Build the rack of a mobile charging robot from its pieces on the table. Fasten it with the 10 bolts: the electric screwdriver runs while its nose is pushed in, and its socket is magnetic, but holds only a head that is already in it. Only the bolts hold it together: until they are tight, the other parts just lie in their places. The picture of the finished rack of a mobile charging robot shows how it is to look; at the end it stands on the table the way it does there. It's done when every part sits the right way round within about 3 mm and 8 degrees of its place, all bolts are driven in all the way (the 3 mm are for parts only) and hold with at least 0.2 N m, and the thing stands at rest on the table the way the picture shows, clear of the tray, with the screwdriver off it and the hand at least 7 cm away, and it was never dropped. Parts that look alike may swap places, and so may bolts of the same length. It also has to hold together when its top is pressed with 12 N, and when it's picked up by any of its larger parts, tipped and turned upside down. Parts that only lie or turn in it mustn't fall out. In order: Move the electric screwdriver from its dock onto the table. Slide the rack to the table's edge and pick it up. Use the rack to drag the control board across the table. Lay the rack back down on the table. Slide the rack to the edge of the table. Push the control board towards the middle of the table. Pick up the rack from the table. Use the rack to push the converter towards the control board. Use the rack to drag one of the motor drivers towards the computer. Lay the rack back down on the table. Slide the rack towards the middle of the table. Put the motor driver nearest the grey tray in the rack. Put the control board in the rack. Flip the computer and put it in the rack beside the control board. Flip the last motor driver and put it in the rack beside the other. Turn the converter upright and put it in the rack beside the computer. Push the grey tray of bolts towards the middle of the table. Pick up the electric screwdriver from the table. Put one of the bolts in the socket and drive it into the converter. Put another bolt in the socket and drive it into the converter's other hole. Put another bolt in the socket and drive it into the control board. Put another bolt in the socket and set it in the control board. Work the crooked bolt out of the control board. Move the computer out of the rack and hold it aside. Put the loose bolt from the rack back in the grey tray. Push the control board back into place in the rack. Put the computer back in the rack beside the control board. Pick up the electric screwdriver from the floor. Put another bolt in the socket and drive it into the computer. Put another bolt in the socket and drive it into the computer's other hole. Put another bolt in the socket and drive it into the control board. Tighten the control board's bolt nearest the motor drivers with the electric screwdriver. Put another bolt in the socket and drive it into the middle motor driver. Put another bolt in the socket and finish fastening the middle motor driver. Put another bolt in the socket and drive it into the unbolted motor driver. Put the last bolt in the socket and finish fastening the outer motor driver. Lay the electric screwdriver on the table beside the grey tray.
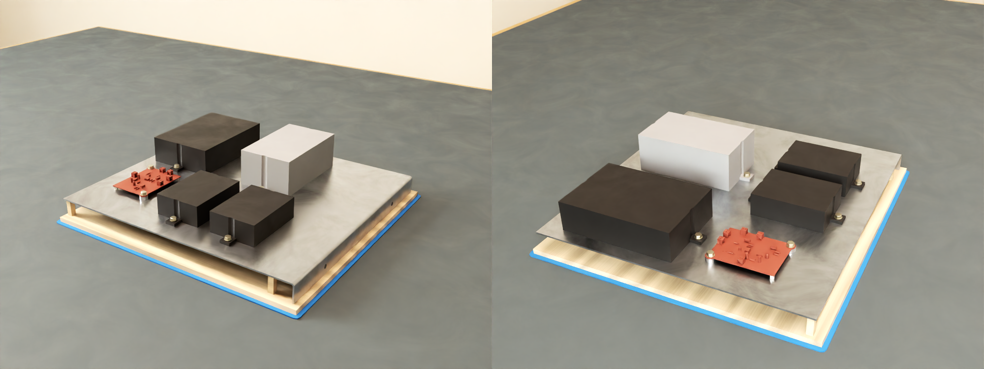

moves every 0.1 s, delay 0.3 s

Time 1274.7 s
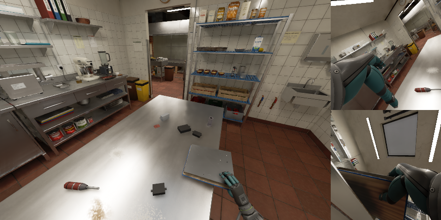C530 R582661336472512595478403506018t516523625i522557625m503555624r489553621e617632216 L385563257479587545534550420096t515512623i522394624m504394625r488393622e409551127 E454530

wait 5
Rt504546479
hold
hold
hold
Rr500497499
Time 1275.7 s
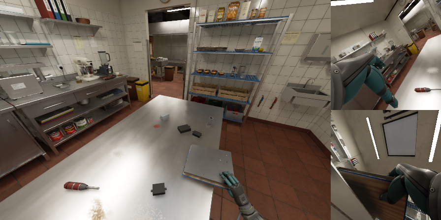C530 R582661337472512595478403506018t517523625i522557625m503555624r489553620e617632216 L385563257479587545534550420096t515512623i522394624m504394625r488393622e408551127 E454530

hold
hold
Rr501496499
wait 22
Rt503547478
hold
hold
hold
hold
hold
hold
hold
Ri498475487
hold
hold
Rr500497499
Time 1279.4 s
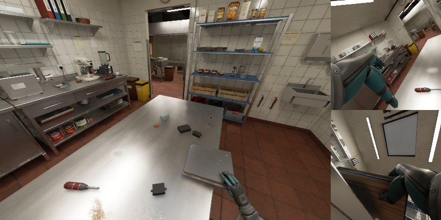C530 R582661337472512595478403506018t517523625i522557625m503555624r489553621e616632216 L385563257479587545534550420096t515512623i522394624m504394625r488393622e408551127 E454530

Rt502547478i500475488
hold
hold
hold
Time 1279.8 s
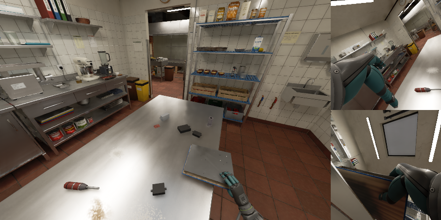C530 R582661337472512595478403506018t517523624i520557625m503555624r489553621e617632216 L385563257479587545534550420096t515512623i522394624m504394625r488393622e408551127 E454530

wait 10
Rt502547478
Rm502492496
hold
hold
Rt501547478m500491496
Rm500491495
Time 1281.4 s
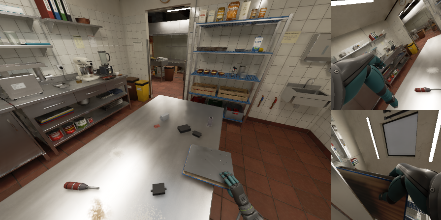C530 R582661337472512595478403506018t517523625i520557625m504555624r489553621e617632216 L385563257479587545534550420096t515512623i522394624m504394625r488393622e408551127 E454530

hold
Rm501492496
hold
hold
Rm501491496
hold
hold
Rr500496498
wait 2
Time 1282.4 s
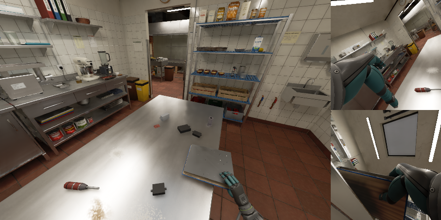C530 R582661337472512595478403506018t516523624i520557625m504555624r488553621e617632216 L385563257479587545534550420096t515512623i522394624m504394625r488393622e408551127 E454530

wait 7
Rt502547478
hold
hold
hold
hold
Ri499476488
hold
hold
hold
hold
hold
hold
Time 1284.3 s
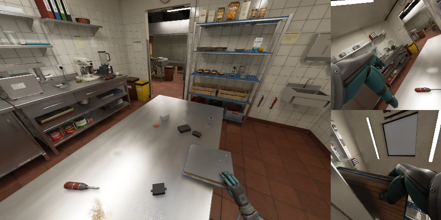C530 R582661337472512595478403506018t516523624i521557625m504555624r488553621e617632216 L385563257479587545534550420096t515512623i522394624m504394625r488393622e408551127 E454530

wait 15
R501503500502500500500m500492496
R501508499504500501500
R501512499504500502500
R500512499504500502500t503547478
R500511499504500501500m501493497
R500509500504500501500
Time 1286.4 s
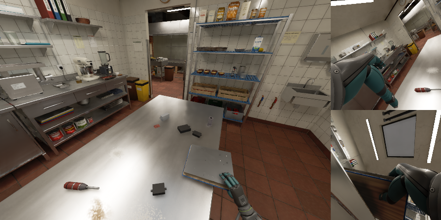C530 R582663336472508596479402502018t516523624i521557625m503555624r488553621e616634217 L385563257479587545534550420096t515512623i522394624m504394625r488393622e408551127 E454530

R501508500503500501500
R501506501502500501500
R501506501502500501500m501492496
R500506501502500501500
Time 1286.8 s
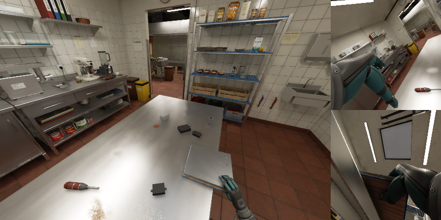C530 R582668335472503596481402497018t516523624i521557625m503556624r488553621e613638221 L385563257479587545534550420096t515512623i522394624m504394625r488393622e409551127 E454530

R500506500502500501500e501502506
R500505500502500501500
R500503501
hold
